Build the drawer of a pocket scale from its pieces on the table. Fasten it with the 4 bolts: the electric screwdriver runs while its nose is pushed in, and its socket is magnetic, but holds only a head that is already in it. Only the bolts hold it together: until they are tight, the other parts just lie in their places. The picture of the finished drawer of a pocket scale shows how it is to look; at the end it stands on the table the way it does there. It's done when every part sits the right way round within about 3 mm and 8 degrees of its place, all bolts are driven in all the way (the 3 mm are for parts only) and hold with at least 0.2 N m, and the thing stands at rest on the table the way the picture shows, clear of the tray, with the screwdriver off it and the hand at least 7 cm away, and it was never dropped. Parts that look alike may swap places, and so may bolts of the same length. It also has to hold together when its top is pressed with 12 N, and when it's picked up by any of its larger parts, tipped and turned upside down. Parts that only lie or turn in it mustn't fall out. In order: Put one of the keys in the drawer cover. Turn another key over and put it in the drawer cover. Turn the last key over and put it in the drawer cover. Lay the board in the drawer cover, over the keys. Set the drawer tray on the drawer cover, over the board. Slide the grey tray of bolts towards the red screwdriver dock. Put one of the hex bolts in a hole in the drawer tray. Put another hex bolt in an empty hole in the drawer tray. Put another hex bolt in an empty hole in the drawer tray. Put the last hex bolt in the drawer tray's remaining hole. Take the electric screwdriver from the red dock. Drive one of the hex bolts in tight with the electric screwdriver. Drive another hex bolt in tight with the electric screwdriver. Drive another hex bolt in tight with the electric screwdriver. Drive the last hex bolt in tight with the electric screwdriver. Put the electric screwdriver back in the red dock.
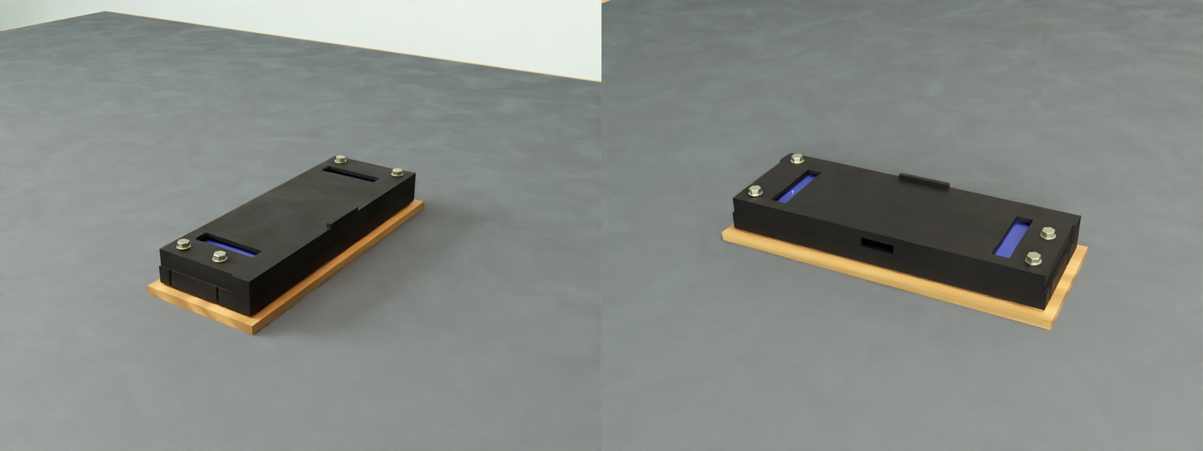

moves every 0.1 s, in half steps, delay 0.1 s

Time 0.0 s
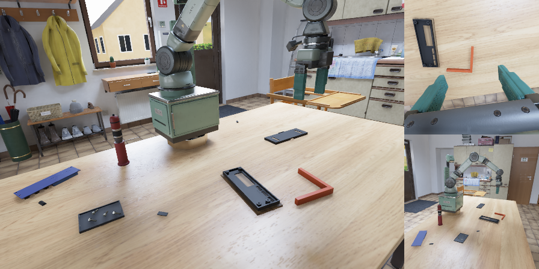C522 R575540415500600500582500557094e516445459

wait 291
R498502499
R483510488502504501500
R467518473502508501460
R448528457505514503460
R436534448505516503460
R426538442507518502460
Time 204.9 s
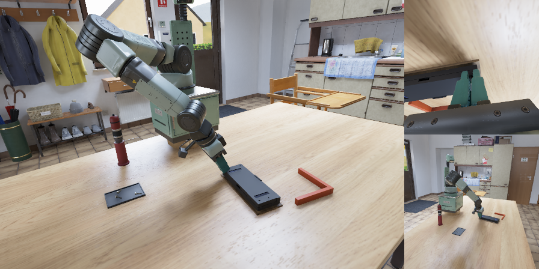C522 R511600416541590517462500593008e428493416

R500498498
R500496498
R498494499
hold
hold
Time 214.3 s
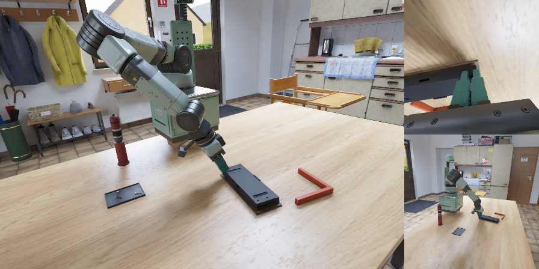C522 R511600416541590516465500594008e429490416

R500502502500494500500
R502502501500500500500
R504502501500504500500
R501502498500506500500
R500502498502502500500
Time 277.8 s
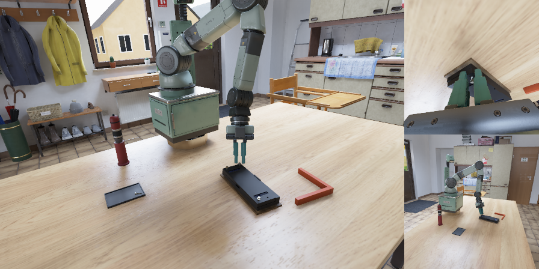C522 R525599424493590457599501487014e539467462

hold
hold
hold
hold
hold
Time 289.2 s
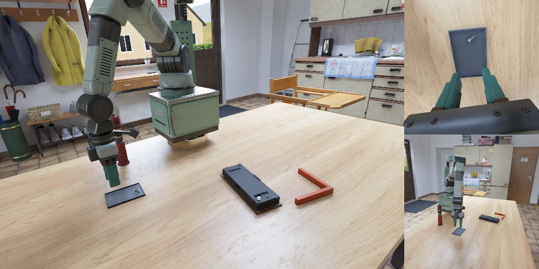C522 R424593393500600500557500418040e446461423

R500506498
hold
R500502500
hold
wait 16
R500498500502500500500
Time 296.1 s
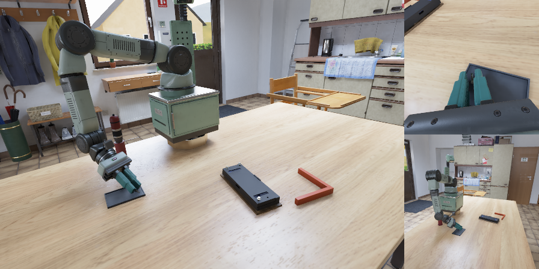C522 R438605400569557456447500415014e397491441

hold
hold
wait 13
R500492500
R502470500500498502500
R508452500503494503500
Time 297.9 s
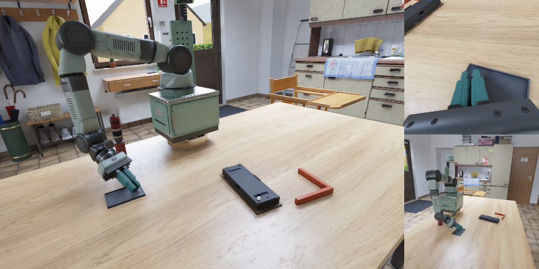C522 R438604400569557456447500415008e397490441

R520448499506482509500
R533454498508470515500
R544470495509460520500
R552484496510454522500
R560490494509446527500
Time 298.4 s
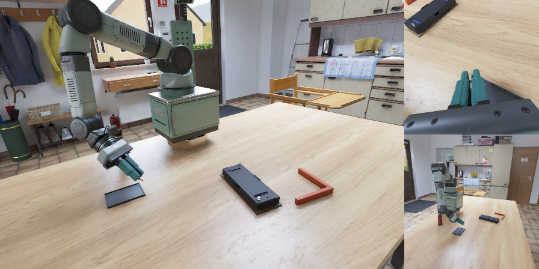C522 R444593399570566472463499407008e409475436

R563492495506444532500
R563492495504444532500
R565494497499444531500
R569494496497442532500
R569494496493444532500
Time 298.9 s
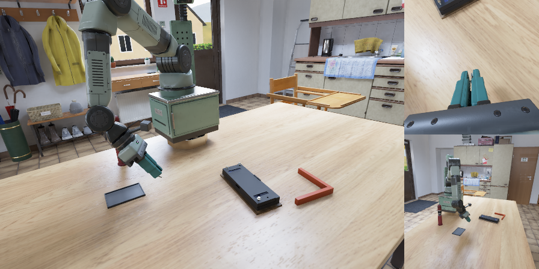C522 R460591398555583506512500401008e437466423

R570494493489444531500
R574494492487444530500
R575494488484444529500
R577494486481444525500
R578496481479444524500
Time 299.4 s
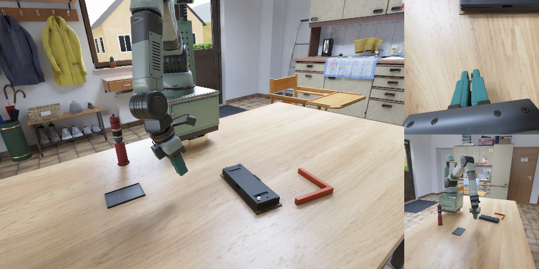C522 R479589397523596517559500419008e469459422

R579496479477446522500
R582496474476444518500
R584496471473444515500
R585496469470444513500
R587496469470446511500
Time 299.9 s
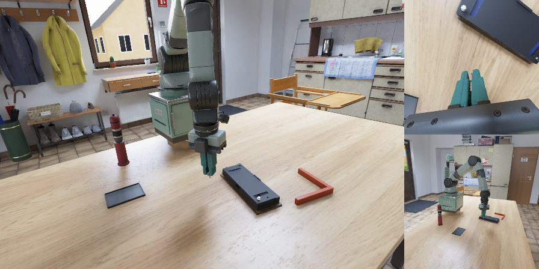C522 R500588391501600501591500459008e495457429

R585496467469446508500
R587498467468444504500
R585498467469444501500
R579500469471446499500
R571502470472452494500
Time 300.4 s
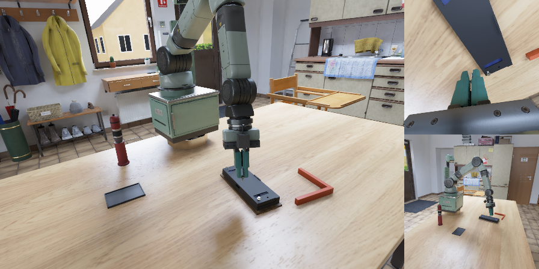C522 R523587384502596473600500507008e511459437

R556510476478462493500
R535524483486476495500
R520532491493486498500
R507528496496494499500
R502520500
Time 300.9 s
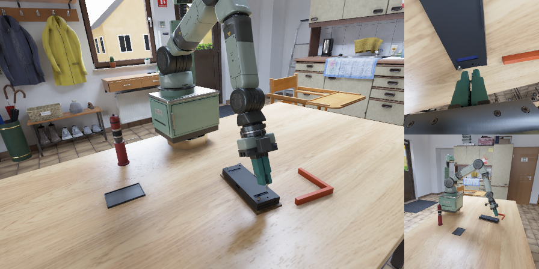C522 R536591378515591460593500536008e514464434

R500514500
R500510500
R500506500
R500504500
hold
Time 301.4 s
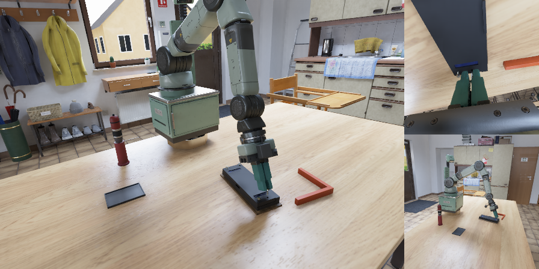C522 R536595378516590460593500537008e515467433

hold
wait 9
R502502500
R502504500
R502506501
R500506502
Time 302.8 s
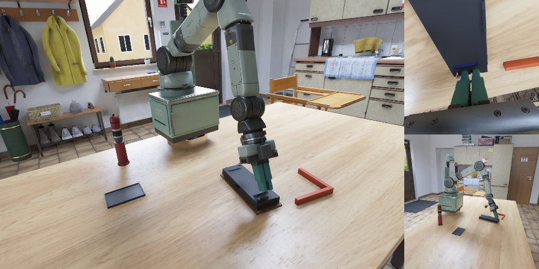C522 R536596378516590460593500537008e515468433

hold
R500502500
R502502500
hold
hold
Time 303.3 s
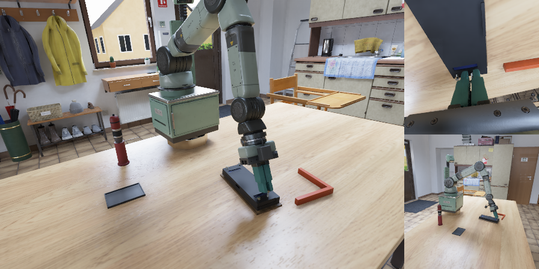C522 R536597379516590460593500537008e516469432

hold
hold
hold
hold
hold
R498500500
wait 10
R500502500
R500504500
R500508500
R500508500
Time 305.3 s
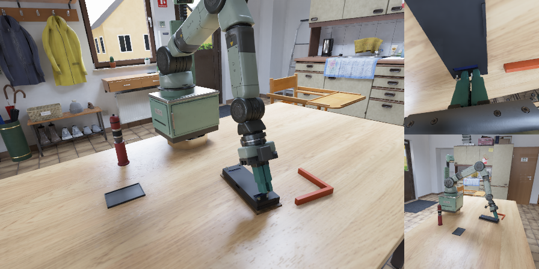C522 R536597379516590460593500537008e516469432

R500506500
hold
hold
hold
hold
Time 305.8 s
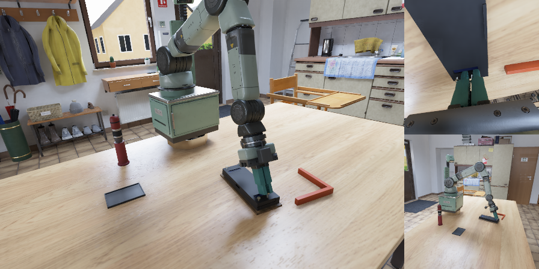C522 R536598379516590460593500537008e516470432

hold
hold
hold
hold
R500500500500500500515
R500500500500500500506
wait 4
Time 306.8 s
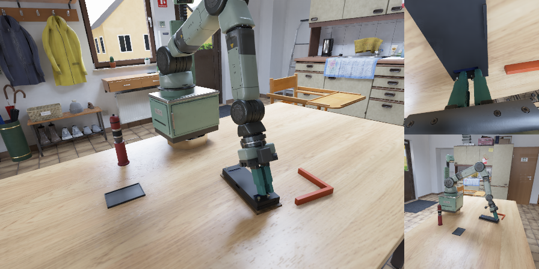C522 R536598379516590460593500537014e516470432

hold
hold
hold
hold
hold
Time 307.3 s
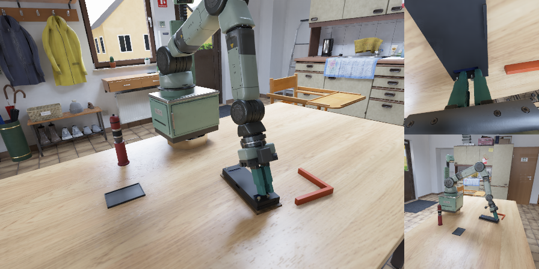C522 R536598379516590460593500537014e516470432

hold
hold
hold
hold
hold
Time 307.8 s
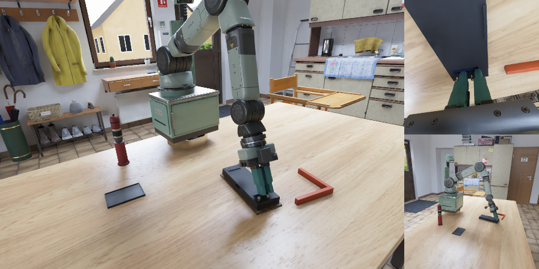C522 R536598379516590460593500537014e516470432

hold
hold
hold
hold
hold
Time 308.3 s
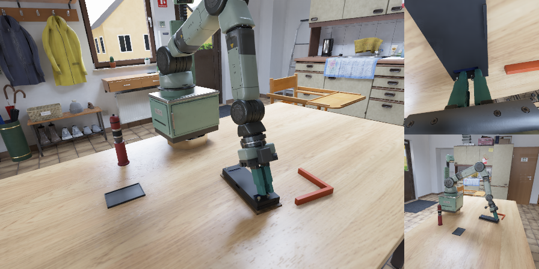C522 R536598379516590460593500537014e516470432

hold
hold
hold
hold
hold
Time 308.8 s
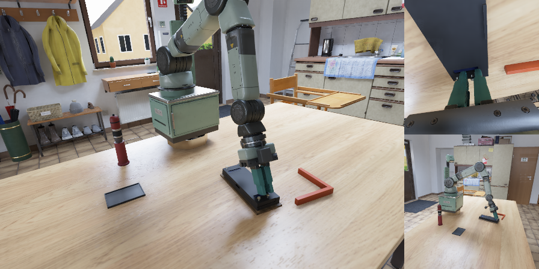C522 R536598379516590460593500537014e516470432

hold
hold
hold
hold
hold
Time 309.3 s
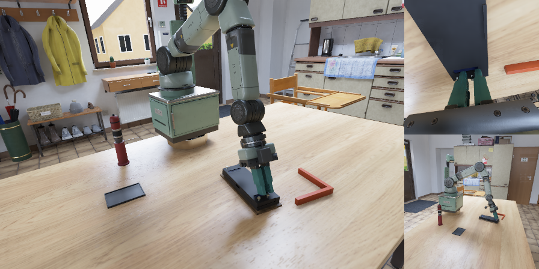C522 R536598379516590460593500537014e516470432

hold
hold
hold
hold
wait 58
R500496500
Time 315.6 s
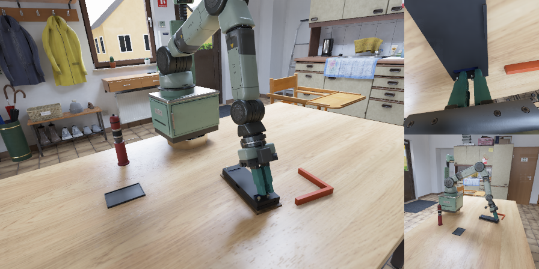C522 R536598379516590460593500537014e516470432

R500476500
R494454501
R474434502502506500500
R449428502504510501500
R429434503504514501500
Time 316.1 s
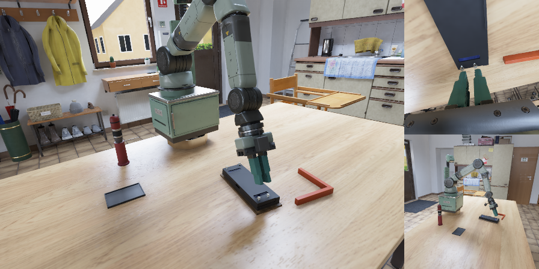C522 R533588379515590460594500535014e513463435

R415442504507518502540
R413446507507518502540
R411446505507518502540
R413448507506518501528
R413448505506520501500
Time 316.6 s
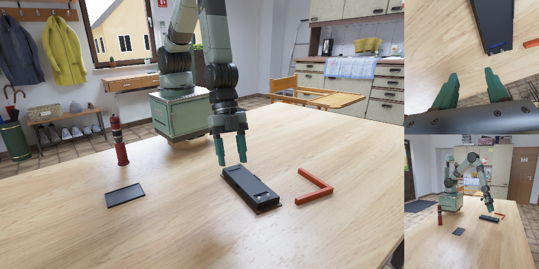C522 R511573380508592463598500521055e498449439

R413450505506518501500
R411450507506518501500
R412452509506518501500
R413456515507520502500
R408460520507522502500
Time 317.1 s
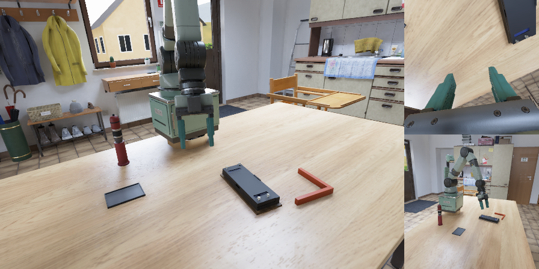C522 R489560381502594467600499504062e483438445

R408464526508522500500
R407470533508522498500
R410476538508522500500
R409482543508524500500
R410488546508524498500
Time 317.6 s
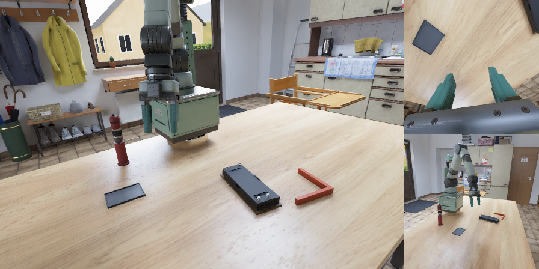C522 R465552389496596474599500485062e471432454

R413494550508526498500
R417498555510524498500
R418498559510526498500
R420498562508526498500
R426496567507526496500
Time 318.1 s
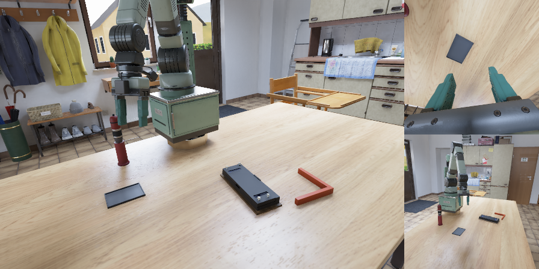C522 R442551402493598482593500463062e463429460

R429494573509528496500
R432492578509528496500
R441492580507528496500
R447490585507528496500
R451486588509528494500
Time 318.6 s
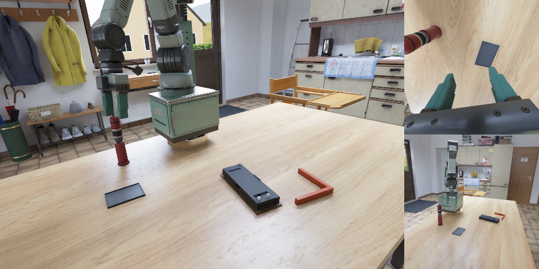C522 R425549422494599490581500441062e457426467

R456486591509530494500
R460488590509530494500
R463488585507528494500
R467490576506524492500
R476502555505516495500
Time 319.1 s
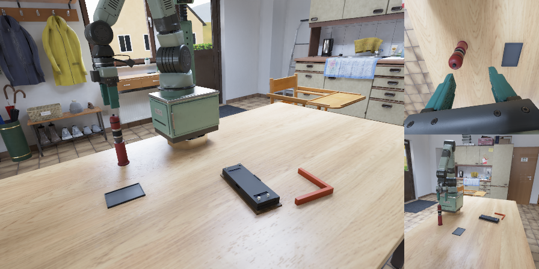C522 R413546444498600498563500422062e455424477

R484512537503512497500
R493518520
R496518507
R498514500
R500510500
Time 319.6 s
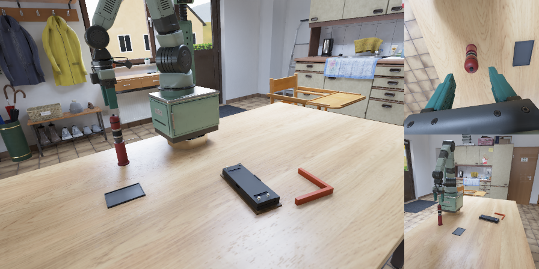C522 R410549451500600500557500418062e452425477

R500506500
R500504500
R500502500
hold
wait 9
R500512500
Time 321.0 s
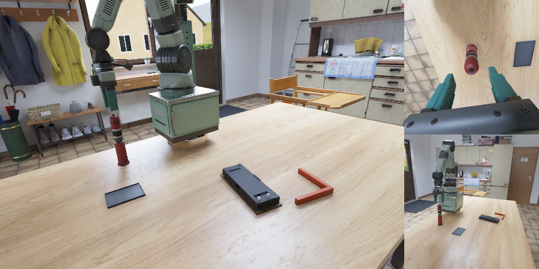C522 R410550451500600500557500418062e451425475

R500530500
R500546502
R500552500500500500488
R500558500
R500564500
